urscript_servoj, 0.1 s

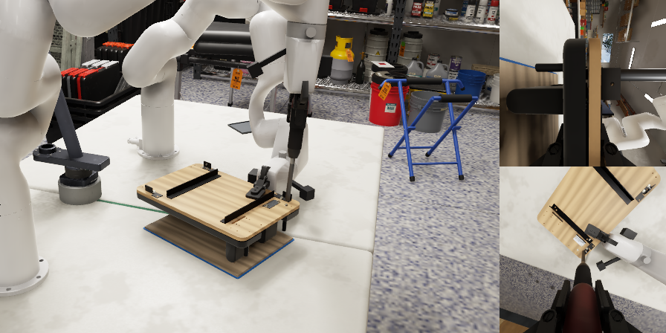R joints 9 22 35 82 -16 84 -154, 519 -12 288, 0 -9 -100, -32 94 -8, 33. L joints 8 40 7 121 93 83 -72, 448 -19 83, -14 -99 -2, -1 -2 100, 24. Camera 670 -1010 610, -22 89 -40, 96 26 5
servoj([0.1616, 0.3833, 0.6061, 1.4289, -0.2797, 1.4605, -2.6915]) # right
rq_move(160) # right
servoj([0.1420, 0.7017, 0.1160, 2.1195, 1.6281, 1.4533, -1.2621]) # left
rq_move(186) # left

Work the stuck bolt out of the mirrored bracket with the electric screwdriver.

servoj([0.1389, 0.3673, 0.6271, 1.4620, -0.2862, 1.4368, -2.8251]) # right
rq_move(251) # right
servoj([0.1592, 0.6863, 0.1169, 2.1366, 1.6428, 1.4114, -1.2594]) # left
rq_move(254) # left
